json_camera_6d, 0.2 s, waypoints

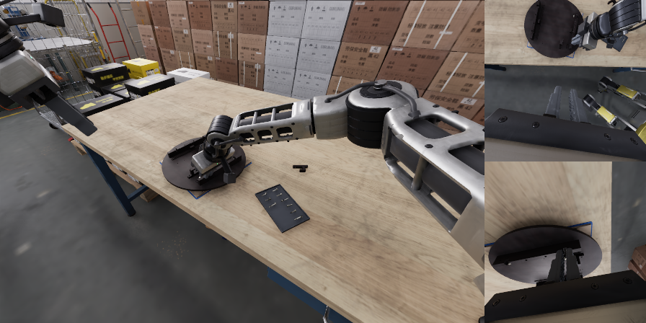R -109 36 602, -31 49 82, -70 46 -54, 6. L -278 -64 336, 25 57 79, 70 46 -55, 16. Base. Head -13 40. Camera 474, 0 -77 -64
{"right": {"position": [-0.109, 0.036, 0.602], "rotation": [0.641, 0.740, -0.203, -0.704, 0.461, -0.540], "gripper": 0.006}, "left": {"position": [-0.278, -0.064, 0.336], "rotation": [0.670, -0.686, 0.285, 0.700, 0.456, -0.549], "gripper": 0.016}, "base": [0.000, 0.000, 0.000], "head": [-0.225, 0.698]}

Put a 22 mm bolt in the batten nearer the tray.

{"right": {"position": [-0.109, 0.037, 0.603], "rotation": [0.639, 0.742, -0.203, -0.705, 0.459, -0.541], "gripper": 0.002}, "left": {"position": [-0.278, -0.065, 0.336], "rotation": [0.671, -0.685, 0.284, 0.700, 0.457, -0.550], "gripper": 0.016}, "base": [0.000, 0.000, 0.000], "head": [-0.225, 0.698]}
